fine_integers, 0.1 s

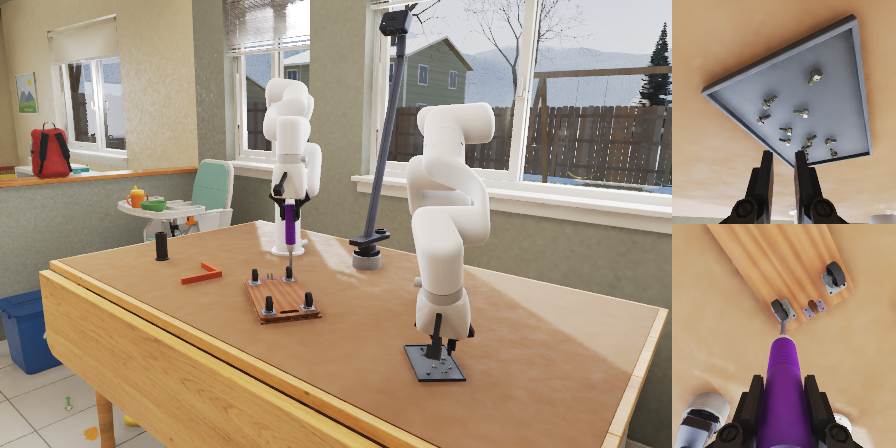R 303 -74 224, -1 -1 -100, 42 -91 0, 32. L 454 529 54, -43 -13 -89, 29 -96 0, 17. Camera 1305 929 500, -76 -62 -21, -64 77 2
30322,-7423,22423,30625,6789,-250,3155,45361,52857,5378,29651,4349,-7001,1693

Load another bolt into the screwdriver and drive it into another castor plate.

30287,-7402,22383,30622,6806,-279,0,45371,52859,5383,29651,4352,-7001,1692
